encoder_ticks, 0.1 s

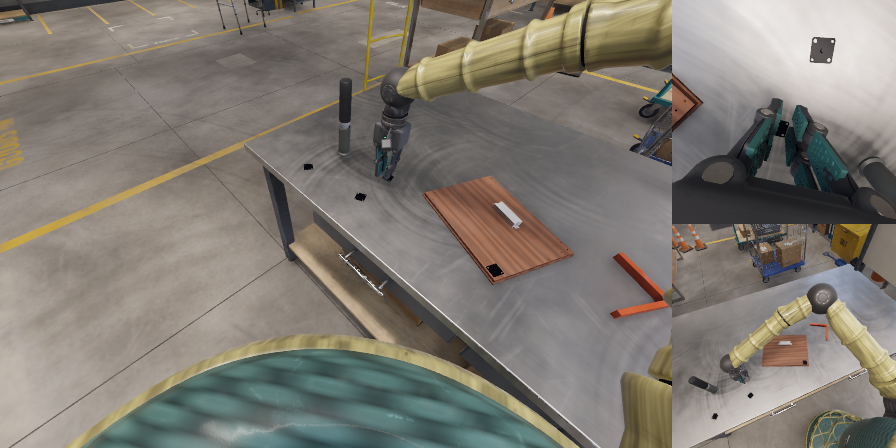R joints 120 17 49 93 -59 -61 -98, 776 -8 54, -1 0 -100, 42 91 0, 16. Torso joints 480. Camera 126 14 564, 63 12 -77, 19 -98 0
3416,2245,2604,3110,1380,1351,929,16,480

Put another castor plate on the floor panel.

3412,2245,2603,3105,1380,1352,925,15,480
